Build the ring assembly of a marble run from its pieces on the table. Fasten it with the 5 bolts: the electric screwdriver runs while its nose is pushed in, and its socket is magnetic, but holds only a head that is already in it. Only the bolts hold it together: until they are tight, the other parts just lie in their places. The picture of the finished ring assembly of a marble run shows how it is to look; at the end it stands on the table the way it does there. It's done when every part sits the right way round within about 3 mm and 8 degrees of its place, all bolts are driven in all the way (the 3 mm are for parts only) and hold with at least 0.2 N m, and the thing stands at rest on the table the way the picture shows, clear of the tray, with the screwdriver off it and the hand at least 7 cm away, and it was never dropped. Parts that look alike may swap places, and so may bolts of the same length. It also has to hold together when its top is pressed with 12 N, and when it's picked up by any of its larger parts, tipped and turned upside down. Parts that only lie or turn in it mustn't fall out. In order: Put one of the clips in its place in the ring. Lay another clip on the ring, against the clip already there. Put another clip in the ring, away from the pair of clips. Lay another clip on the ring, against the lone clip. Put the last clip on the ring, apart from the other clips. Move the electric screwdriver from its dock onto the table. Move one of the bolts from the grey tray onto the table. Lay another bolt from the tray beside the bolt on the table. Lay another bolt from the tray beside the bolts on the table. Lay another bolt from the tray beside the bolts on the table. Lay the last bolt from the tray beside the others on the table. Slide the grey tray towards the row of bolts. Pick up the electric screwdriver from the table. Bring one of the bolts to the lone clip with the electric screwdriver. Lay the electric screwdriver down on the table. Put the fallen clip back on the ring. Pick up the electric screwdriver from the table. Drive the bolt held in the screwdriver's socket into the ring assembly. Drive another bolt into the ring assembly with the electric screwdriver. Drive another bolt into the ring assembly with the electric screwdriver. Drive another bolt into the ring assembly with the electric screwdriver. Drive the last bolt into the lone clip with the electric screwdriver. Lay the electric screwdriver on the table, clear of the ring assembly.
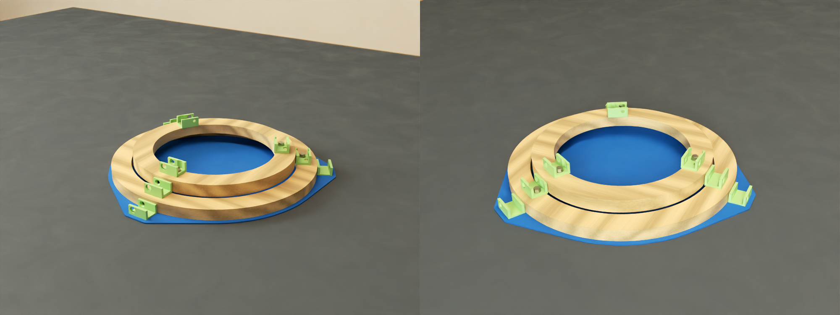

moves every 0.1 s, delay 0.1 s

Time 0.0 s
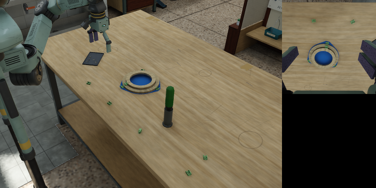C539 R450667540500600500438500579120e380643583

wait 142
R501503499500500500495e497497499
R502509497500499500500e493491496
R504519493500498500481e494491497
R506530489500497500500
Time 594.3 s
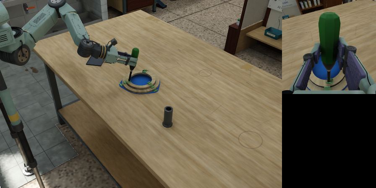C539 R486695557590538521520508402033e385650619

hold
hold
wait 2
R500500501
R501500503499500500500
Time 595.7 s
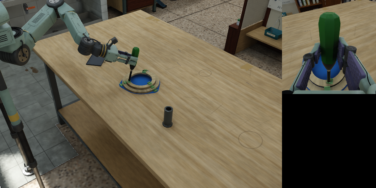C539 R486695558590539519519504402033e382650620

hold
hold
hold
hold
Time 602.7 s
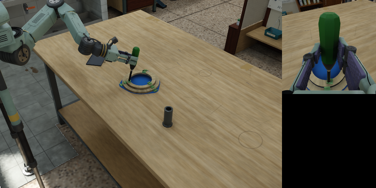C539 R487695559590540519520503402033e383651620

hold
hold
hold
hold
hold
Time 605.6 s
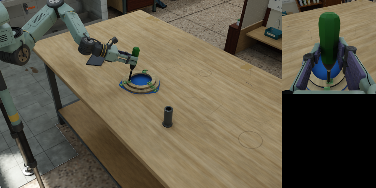C539 R487695559590540519520503402033e382651620

hold
hold
hold
hold
R498499500501500499500
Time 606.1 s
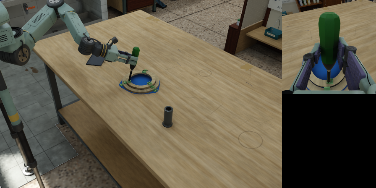C539 R487695559590540519520503402033e383651621

R497499500500500498500
R496499500
R496499500501500497500
R495499499501500497500
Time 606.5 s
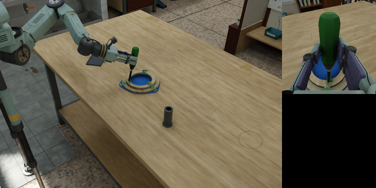C539 R486695559591538519520502402033e382652621

hold
hold
R498500500
hold
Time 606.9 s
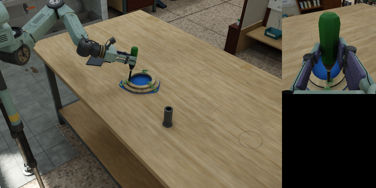C539 R485695559591536520520502402033e382652621

hold
hold
hold
hold
hold
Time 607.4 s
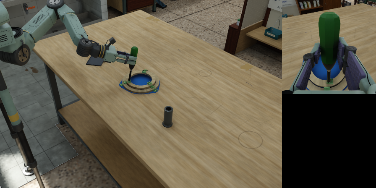C539 R485695559591536519520502402033e382653622

hold
hold
hold
hold
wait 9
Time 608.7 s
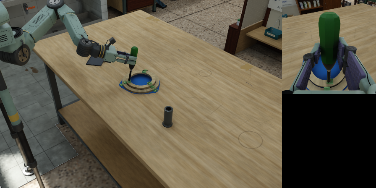C539 R485695559591536519520502402033e382653622

hold
hold
hold
hold
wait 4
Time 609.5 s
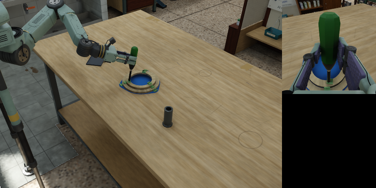C539 R485695559591536519520502402033e382653622

hold
hold
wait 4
R499500500500500500500
hold
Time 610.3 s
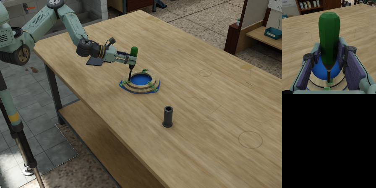C539 R485695559591536519520502402033e382652622

hold
hold
R499500500
hold
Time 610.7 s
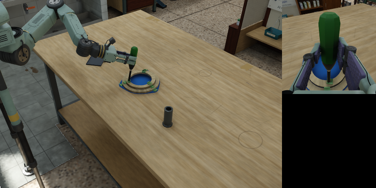C539 R485694559591536519520502402033e382652622

hold
hold
hold
hold
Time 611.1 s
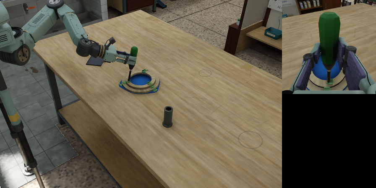C539 R485694559591536519520502402033e382652621

hold
hold
hold
hold
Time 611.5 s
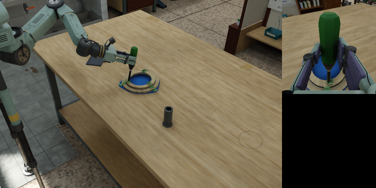C539 R485694559591536519520502402033e382652621

hold
hold
hold
hold
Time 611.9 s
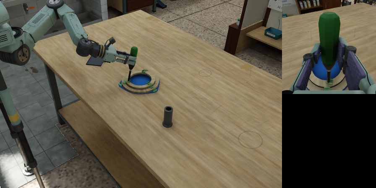C539 R485695559591536519520502402033e382652621

hold
hold
hold
hold
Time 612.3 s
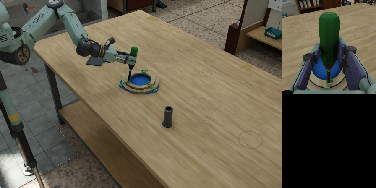C539 R485694559591537519520502402033e382652621

hold
hold
hold
hold
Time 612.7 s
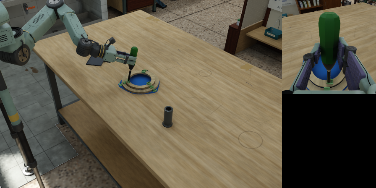C539 R485695559591537519520502402033e382652621

hold
hold
hold
hold
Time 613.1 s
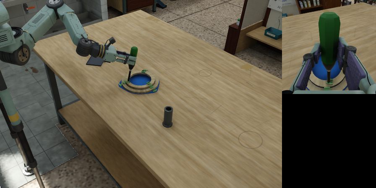C539 R485695559591537519520502402033e382652621

hold
hold
hold
R501499500501500499500
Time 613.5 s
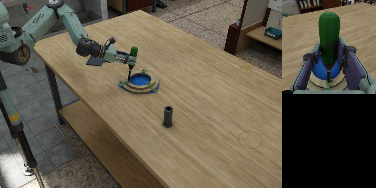C539 R485695559591537519520502402033e382652621

R502500500501500500500
R503500500
R503500500500500500500
R503500500500500500500
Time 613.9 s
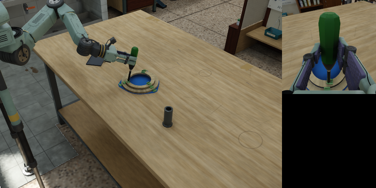C539 R485695559590539520520503402033e382651621

R502500500500500500500
hold
hold
hold
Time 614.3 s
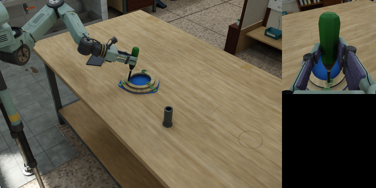C539 R486695559590540520520503402033e382651621

hold
hold
hold
hold
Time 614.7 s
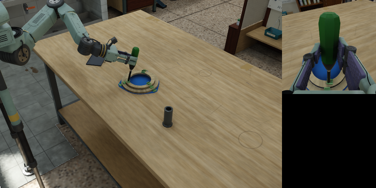C539 R486695559590540520520503402033e382651621

hold
hold
hold
hold
hold
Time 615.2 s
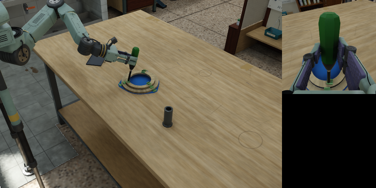C539 R486695559590540520520503402033e382651621

hold
hold
hold
hold
hold
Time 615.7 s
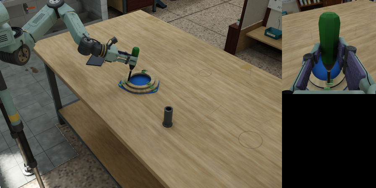C539 R486695559590540520520503402033e383651621

hold
hold
hold
hold
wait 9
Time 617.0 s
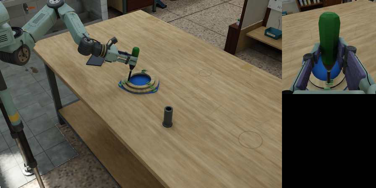C539 R486695559590540520520503402033e383651621

hold
hold
hold
hold
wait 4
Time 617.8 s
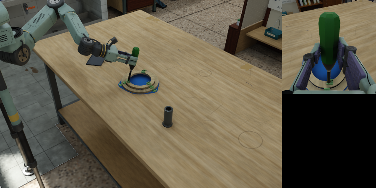C539 R486695559590540520520503402033e382651621

hold
hold
hold
hold
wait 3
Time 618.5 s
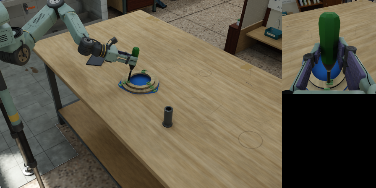C539 R486695559590540520520503402033e383651621

hold
hold
hold
hold
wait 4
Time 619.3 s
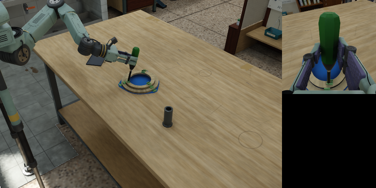C539 R486695559590539520520503402033e383651621

hold
hold
hold
hold
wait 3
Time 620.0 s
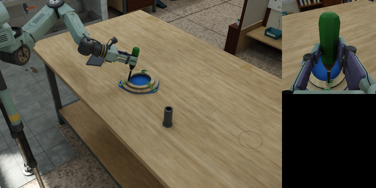C539 R486695559590540520520503402033e383651621

hold
hold
hold
hold
hold
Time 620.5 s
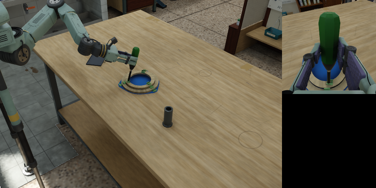C539 R486695559590539520520503402033e383651621

hold
hold
hold
hold
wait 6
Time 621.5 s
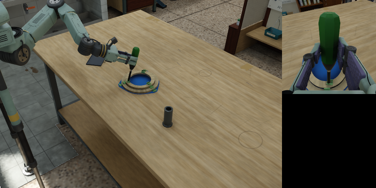C539 R486695559590539520520503402033e383651621

hold
hold
hold
hold
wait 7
